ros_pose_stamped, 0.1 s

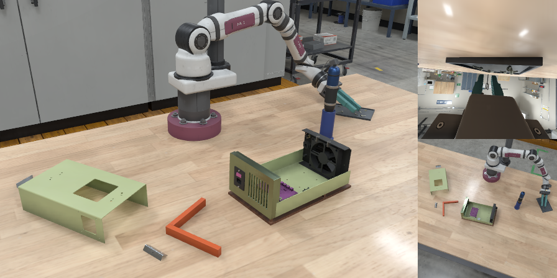R 169 527 28, 89 19 -40, -21 98 -1, 17. Camera 1120 -579 583, -78 44 -44, 49 87 0
pose: {position: {x: 0.1689, y: 0.5275, z: 0.0276}, orientation: {x: -0.092, y: 0.833, z: 0.055, w: 0.543}}
gripper: {position: 0.0172}

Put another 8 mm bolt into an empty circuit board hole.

pose: {position: {x: 0.1685, y: 0.5277, z: 0.0239}, orientation: {x: -0.092, y: 0.833, z: 0.055, w: 0.543}}
